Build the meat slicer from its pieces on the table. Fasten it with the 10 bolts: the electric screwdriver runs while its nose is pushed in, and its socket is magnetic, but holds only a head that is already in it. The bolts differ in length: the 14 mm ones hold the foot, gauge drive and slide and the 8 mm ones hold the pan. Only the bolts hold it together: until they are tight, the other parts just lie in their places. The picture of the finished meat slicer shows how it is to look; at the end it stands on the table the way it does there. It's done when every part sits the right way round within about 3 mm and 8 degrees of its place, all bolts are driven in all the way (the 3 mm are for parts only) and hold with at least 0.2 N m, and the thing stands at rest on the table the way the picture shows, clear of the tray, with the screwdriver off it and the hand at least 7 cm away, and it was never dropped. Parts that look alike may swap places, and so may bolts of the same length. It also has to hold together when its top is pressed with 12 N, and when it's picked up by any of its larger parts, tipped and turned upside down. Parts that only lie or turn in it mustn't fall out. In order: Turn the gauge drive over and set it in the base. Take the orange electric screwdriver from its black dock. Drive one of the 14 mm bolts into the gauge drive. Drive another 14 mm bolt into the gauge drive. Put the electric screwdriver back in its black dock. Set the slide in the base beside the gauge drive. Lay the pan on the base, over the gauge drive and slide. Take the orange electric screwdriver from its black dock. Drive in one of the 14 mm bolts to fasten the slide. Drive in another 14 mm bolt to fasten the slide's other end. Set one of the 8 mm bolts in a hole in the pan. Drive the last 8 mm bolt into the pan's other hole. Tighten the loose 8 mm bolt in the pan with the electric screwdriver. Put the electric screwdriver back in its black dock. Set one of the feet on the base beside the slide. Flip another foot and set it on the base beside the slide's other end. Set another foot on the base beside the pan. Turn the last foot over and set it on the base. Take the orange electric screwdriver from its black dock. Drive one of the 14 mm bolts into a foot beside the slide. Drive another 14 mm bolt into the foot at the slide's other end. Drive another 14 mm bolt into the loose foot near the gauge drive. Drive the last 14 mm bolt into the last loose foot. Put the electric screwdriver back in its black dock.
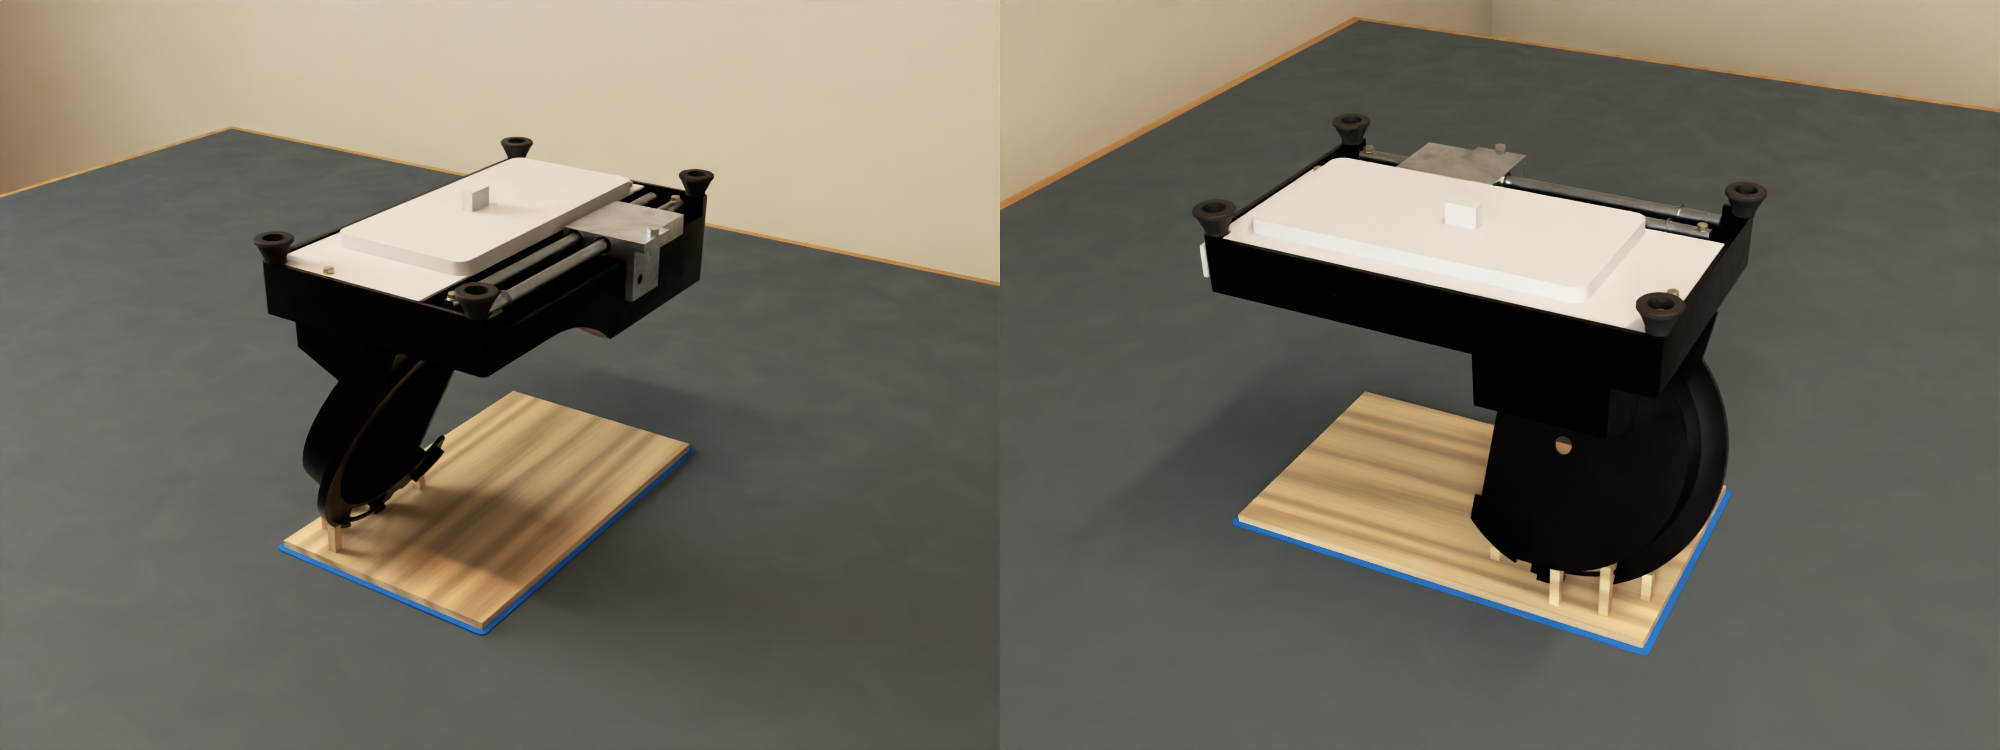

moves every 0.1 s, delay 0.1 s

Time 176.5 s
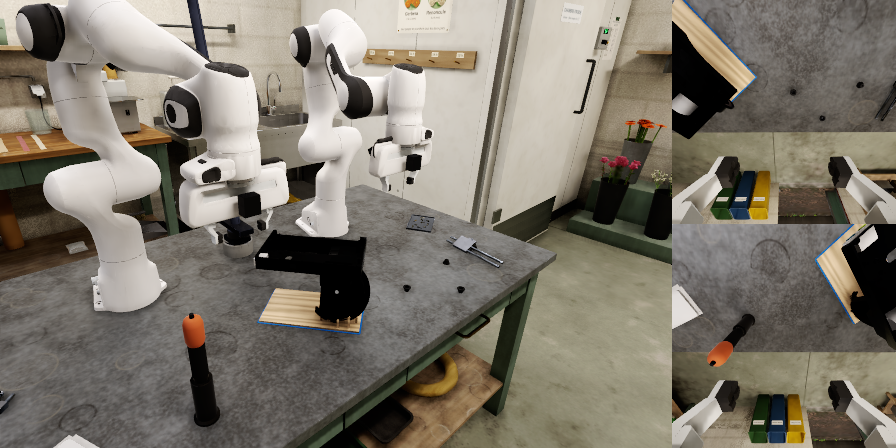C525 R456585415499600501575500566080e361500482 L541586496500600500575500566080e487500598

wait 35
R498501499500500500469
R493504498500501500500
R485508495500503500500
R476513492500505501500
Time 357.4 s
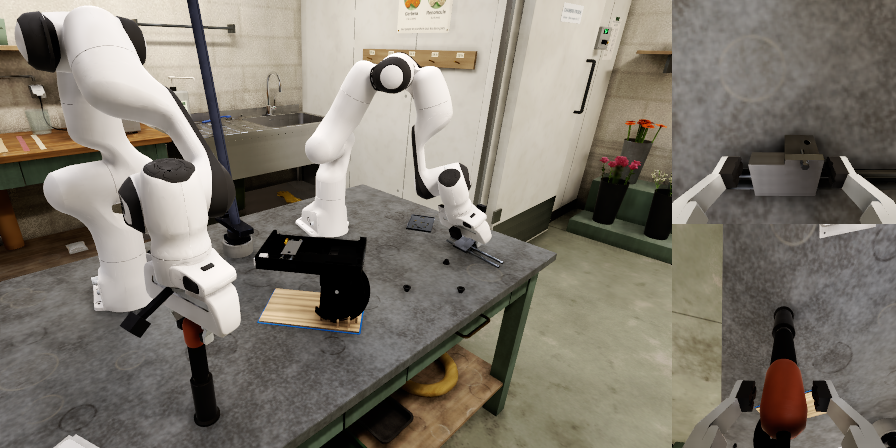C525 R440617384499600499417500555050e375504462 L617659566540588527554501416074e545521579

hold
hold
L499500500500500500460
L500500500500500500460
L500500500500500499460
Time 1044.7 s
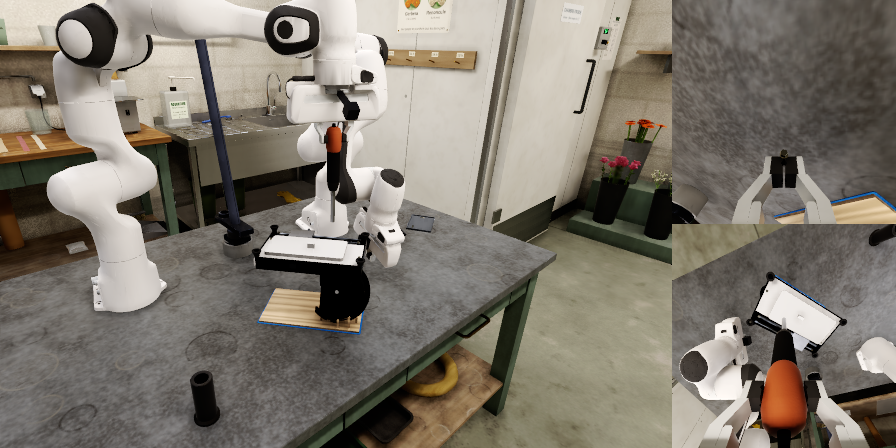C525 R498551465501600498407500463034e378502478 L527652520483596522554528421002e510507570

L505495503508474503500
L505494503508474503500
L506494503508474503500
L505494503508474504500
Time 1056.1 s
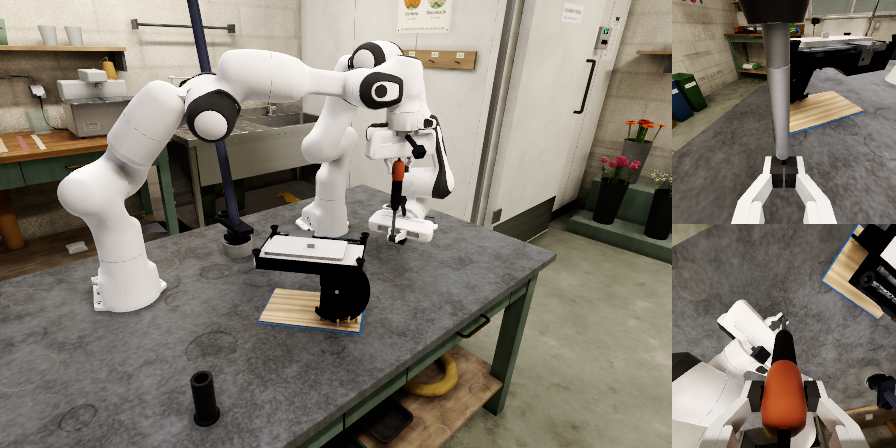C525 R542582514501600497407500463034e426535484 L542633514453516413412502548002e530512575

R499501499
hold
R501501499
hold
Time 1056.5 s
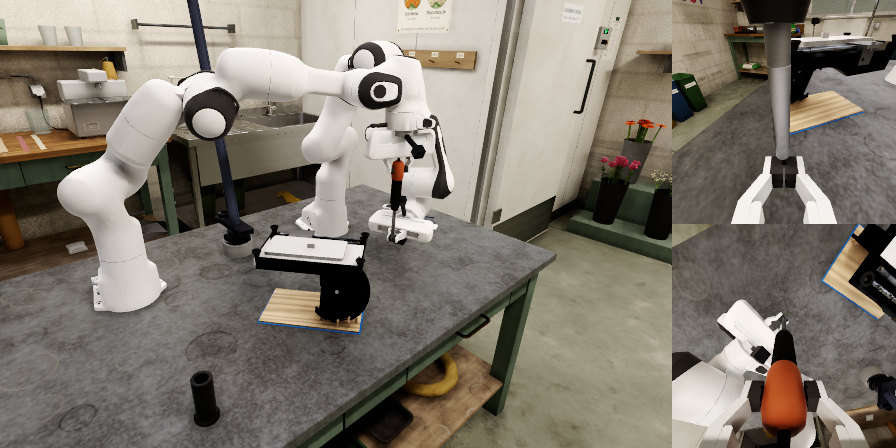C525 R542582513501600498407500463034e425535484 L542633514453516413412502548002e530512575

R500501500
R499501500 L500499500
hold
hold
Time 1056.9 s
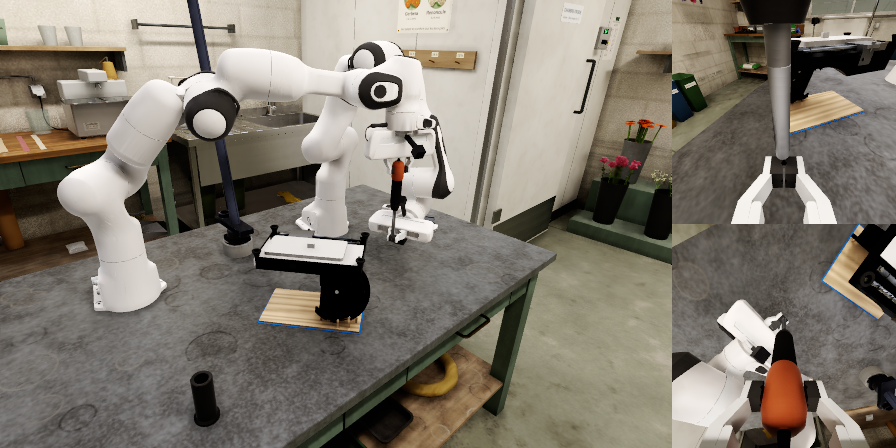C525 R542582513501600497407500463034e425534484 L542633514453516413412502548002e530512575

R499501500500500500500
hold
hold
hold
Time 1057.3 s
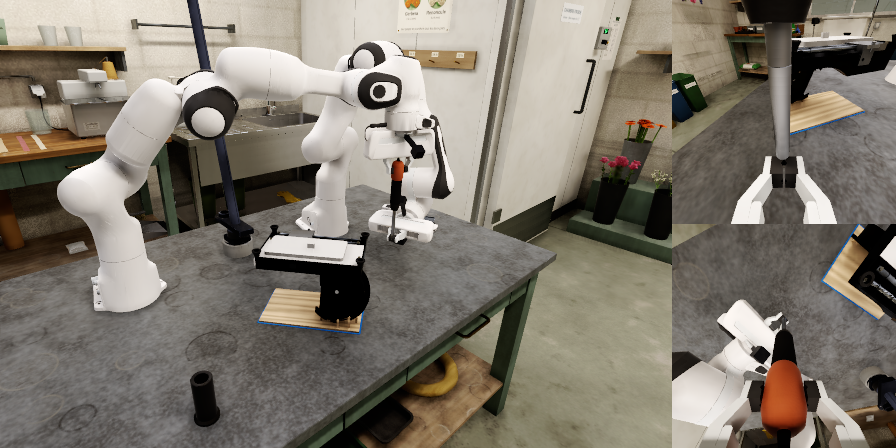C525 R542582513501600497407500463034e425534484 L542633514453516413412502548002e530512575

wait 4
R500500500
R500499499
R500498499
R500498499
hold
R499498500
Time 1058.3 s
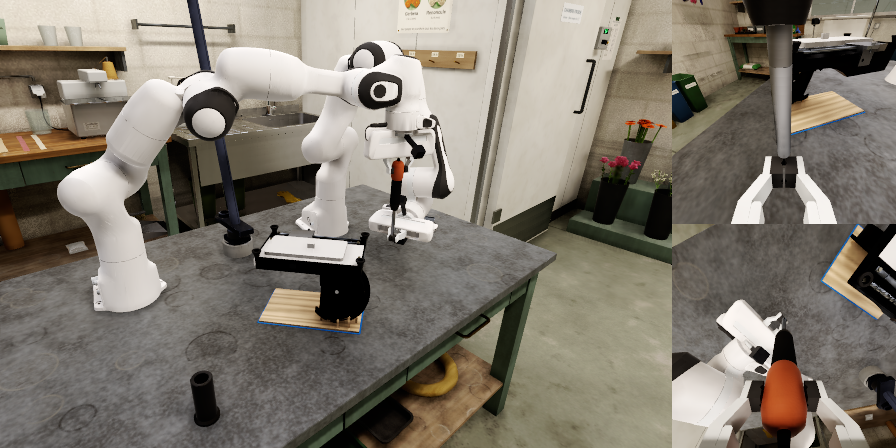C525 R541582513501600498407500463034e425534484 L542633514453516413412502548002e530512576

hold
R500499500
hold
R500501500
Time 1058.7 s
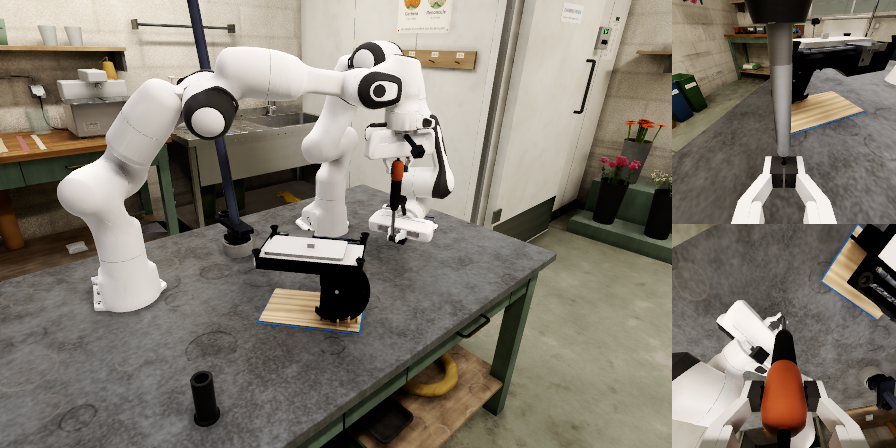C525 R541582513501600497407500463034e425534484 L542633514453516413412502548002e530512576

hold
R501501499
R501501500
R500501501
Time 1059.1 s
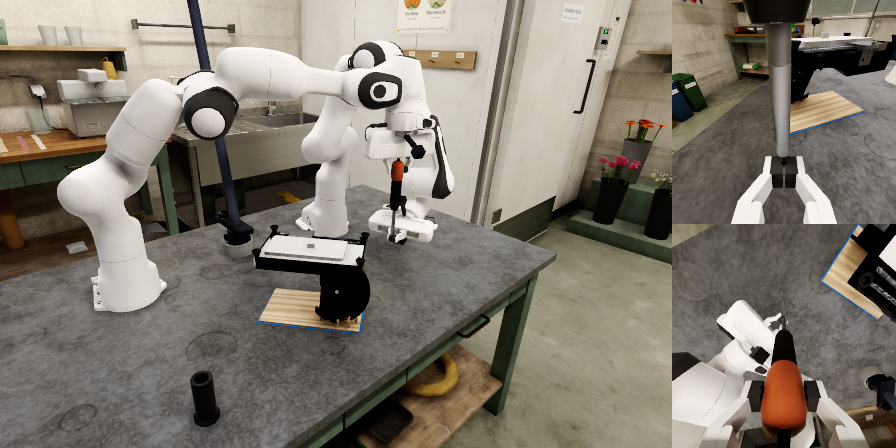C525 R542582513501600498407500463034e425534484 L542633514453516413412502548002e530512575

R498501502
R498501501
R499501499
hold
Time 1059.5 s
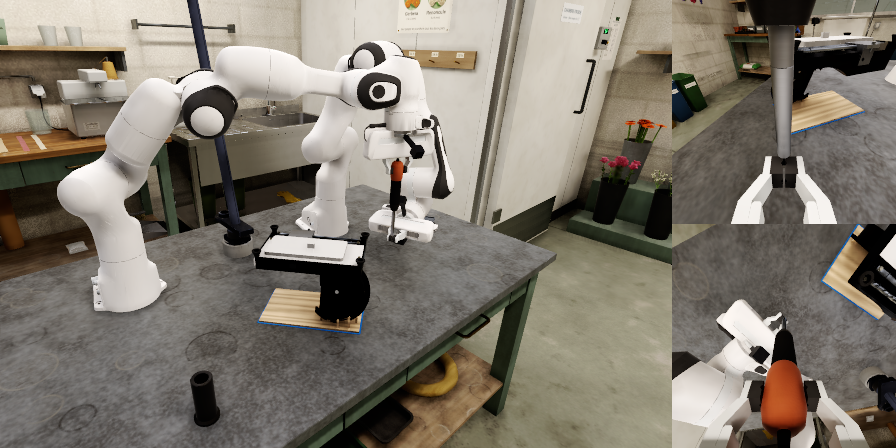C525 R541582513502600498407501463034e424533484 L542633514453516413412502548002e530512575

R500501498
R501501500
hold
R500501501
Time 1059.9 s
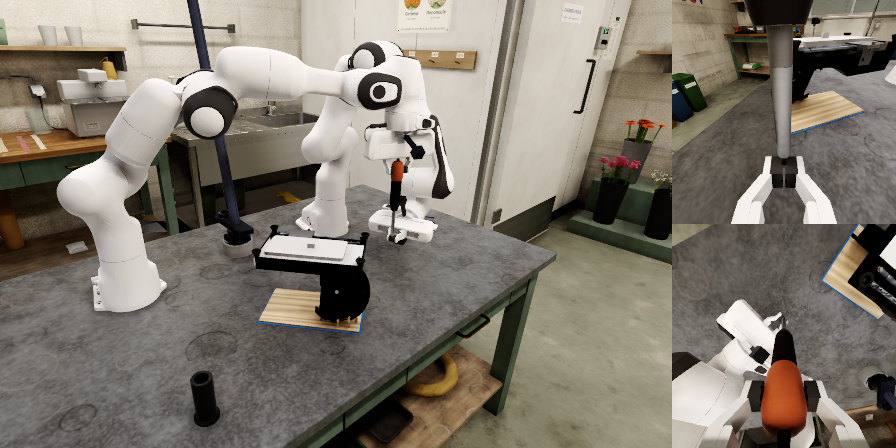C525 R541582513501600498407500463034e425534484 L542633514453516413412502548002e530512575

R499501501
hold
hold
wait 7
R500501500500504500500
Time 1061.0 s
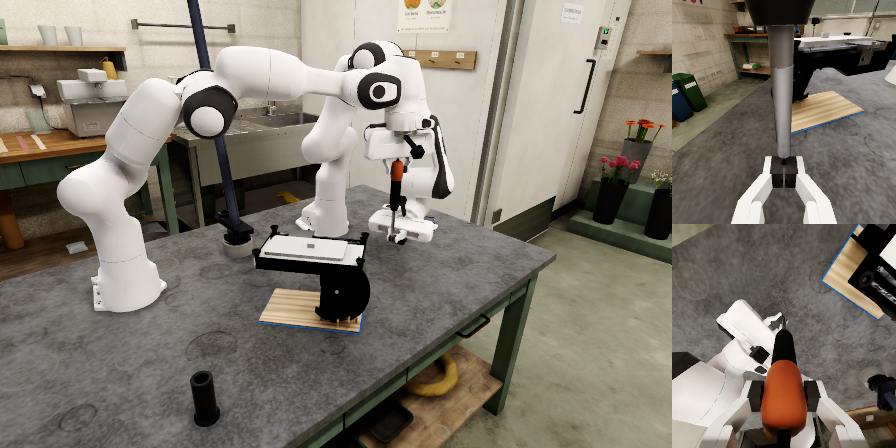C525 R541582513501600497407500463034e425533484 L542633514453516413412502548002e530512575

R499500500500510500500
R499499501500513500500
R500499501500513501500
R500499501500513501500
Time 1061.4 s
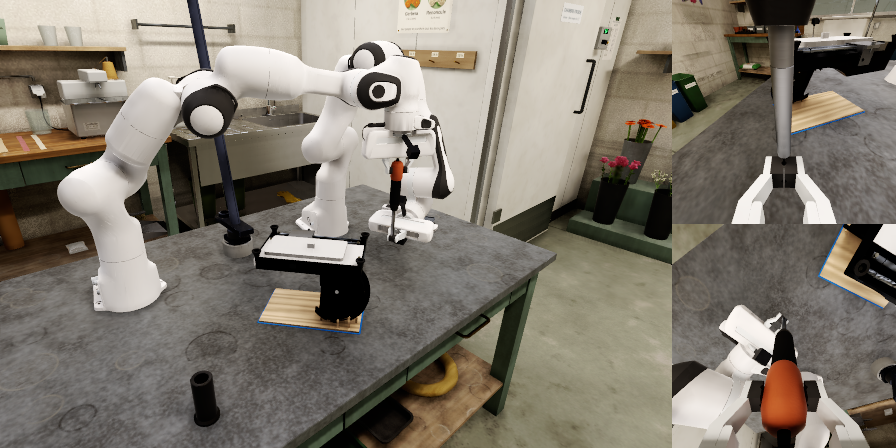C525 R541582513501600497402500479034e425534485 L542633514453516413412502548001e530512575

R500500500500514500500
R500500501500514500500
R500500501500513500500
R500501500500513500500
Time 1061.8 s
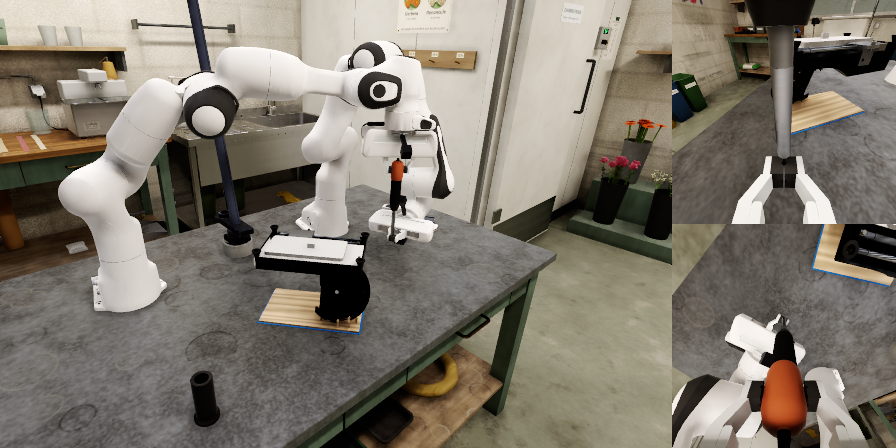C525 R541582514500600496400500500034e425534485 L542633514453516413412502548001e530512575

R500500500500513500500
R500500500500513500500
R500500500500513500500
R500500500500513500500
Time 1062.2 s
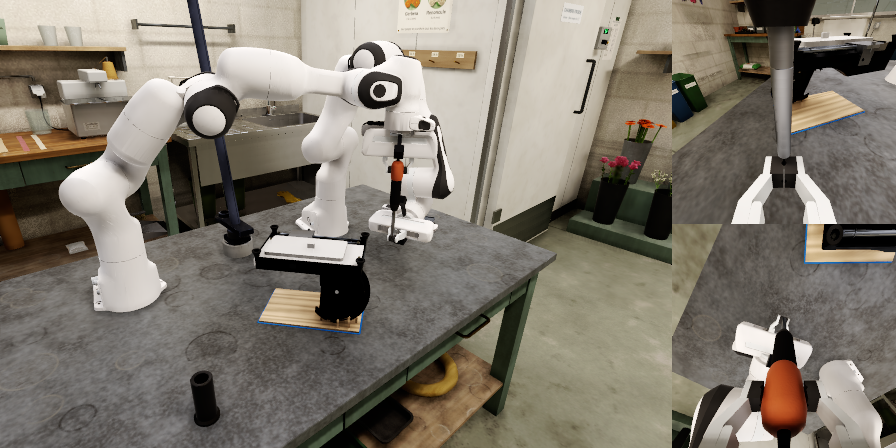C525 R541582514500600497402500520034e425534486 L542633514453516413412502548002e530512575

R500500500500513500500
R500500500500513500500
R500500500500513500500
R500500501500513500500
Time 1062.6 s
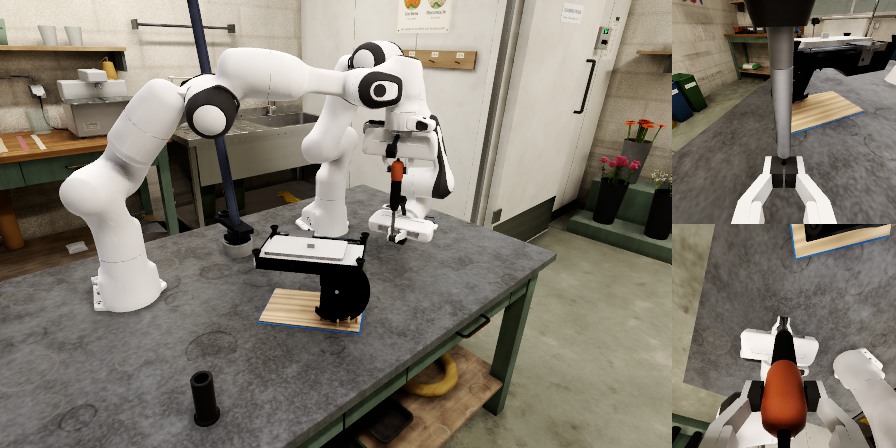C525 R541582514499600497408500539034e425535487 L542633514453516413412502548002e530512575

R500500501500514500500
R500500501500514500500
R500500500500513500500
R500500500500513500500
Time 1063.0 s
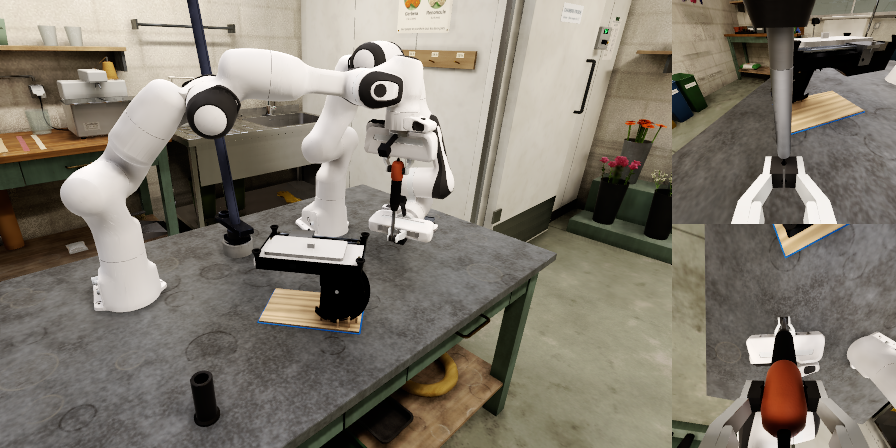C525 R541582514498600497418500557034e426535488 L542633514453516413412502548002e530512575

R500500500500513500500
R501500500500513500500
R501498500500513500500
R501499500500506500500
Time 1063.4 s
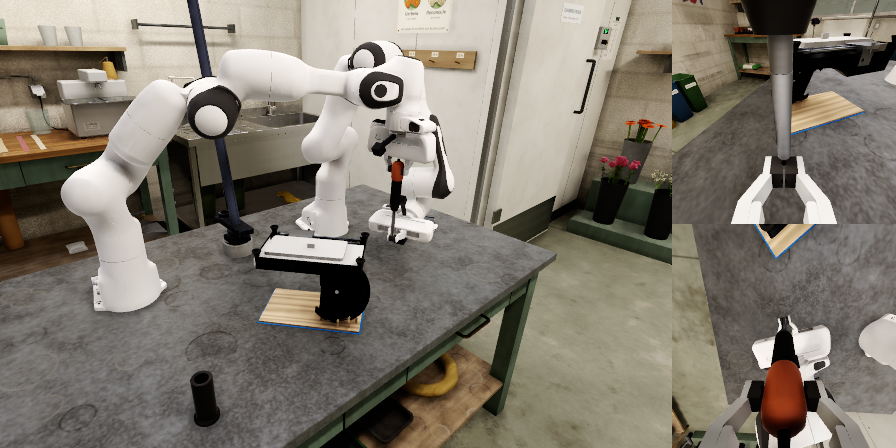C525 R542582514497600497431500572034e426536488 L542633514453516413412502548002e530512576

R500499500500497500500
R500499500500492499500
R500499500500492499500
R501499500500495500500
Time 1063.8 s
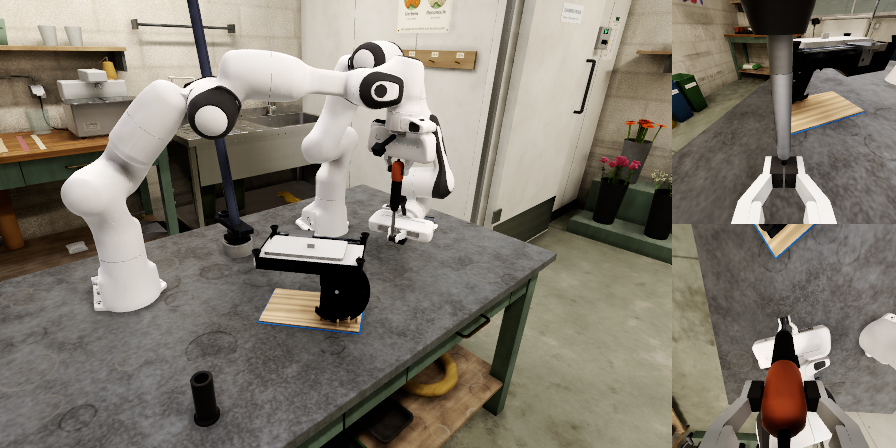C525 R542582514498600497426500567034e426536488 L542633514453516413412502548002e530512576

hold
R500498500
R500497500500500499500
R500497500
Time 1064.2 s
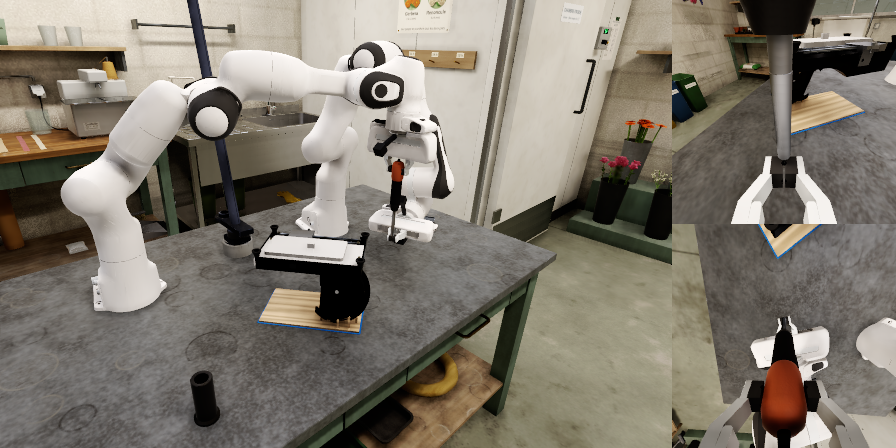C525 R542582514498600497425500566034e426536488 L542633514453515413412502548002e530512576

hold
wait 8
R500500500
R500501501
R500501500
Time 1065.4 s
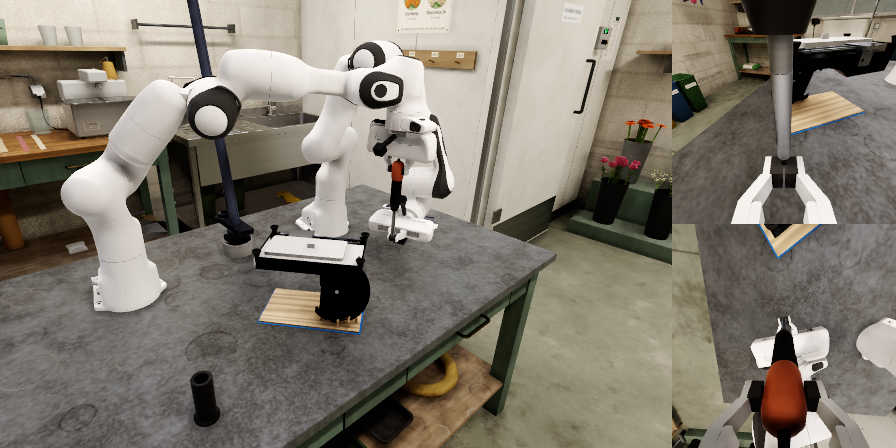C525 R542582514498600497425500566034e426536488 L542633514453516413412502548002e530512576

L500501500500500500514
L500500500500500500508
hold
hold
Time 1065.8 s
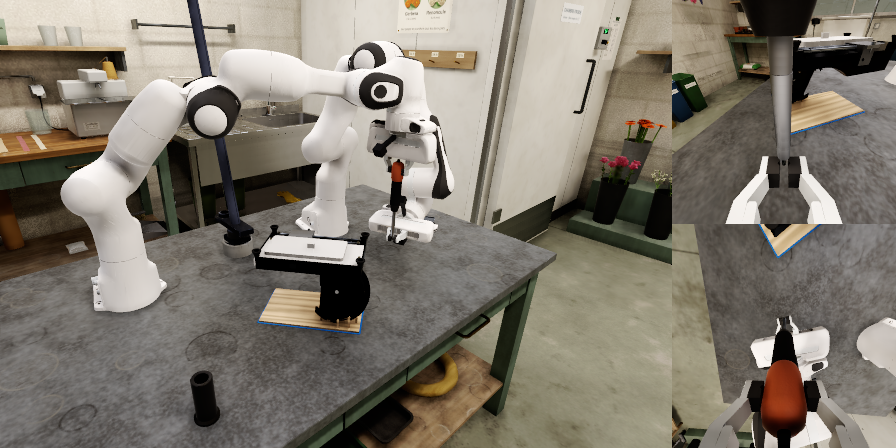C525 R542583514498600497424500566034e426536488 L542633514453516413412502548010e530512575

hold
R499498500
R499496500
R500495500 L501500501
R500493500 L503500505
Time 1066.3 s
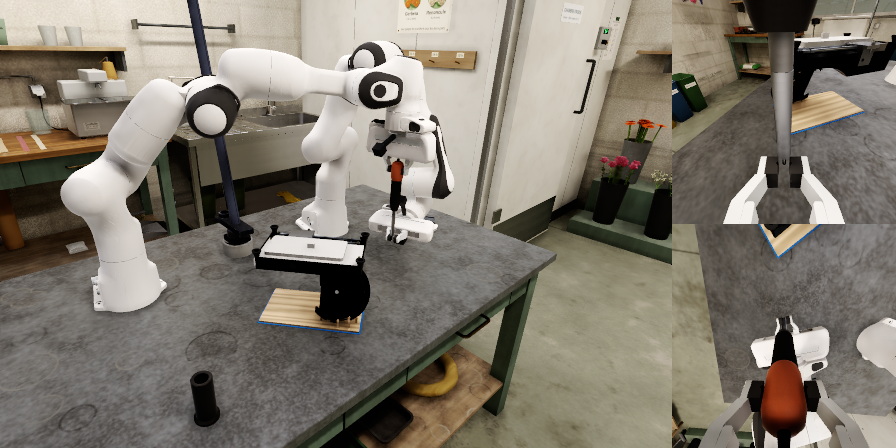C525 R541582514498600497425501566034e426535488 L542633514453516413412502548010e530512576

R499490500 L506500512
R499486500 L508500517
R500487501 L509500519
R500491501 L508501516
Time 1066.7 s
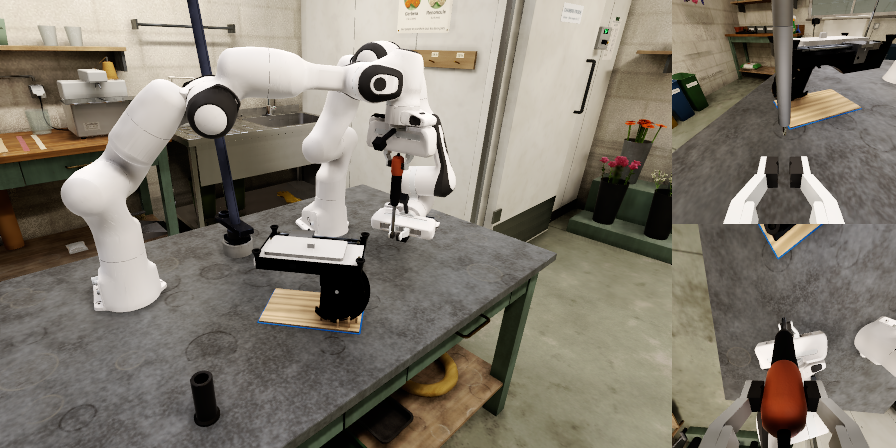C525 R541577514498600497425501566034e426536488 L545633520453516413412502548010e532512578

R500496500 L505501509
R500498500
R500499500
hold
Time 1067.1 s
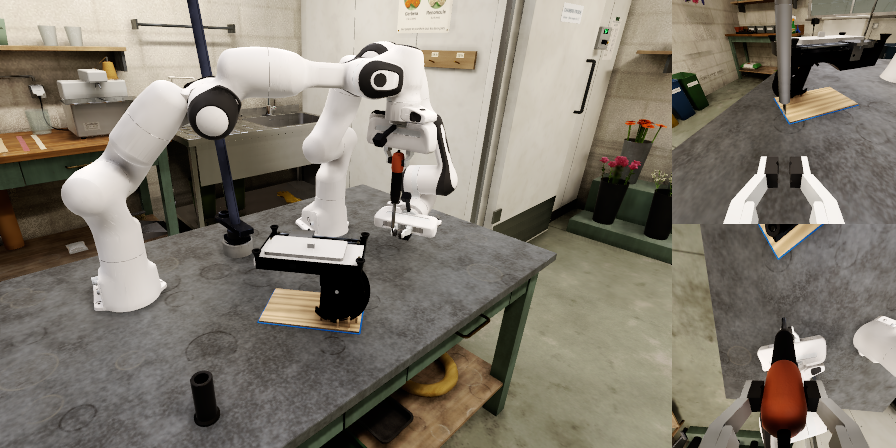C525 R541576514498600497424501566034e426536489 L546634522453516413412502548010e532512578

hold
R500499500
hold
hold
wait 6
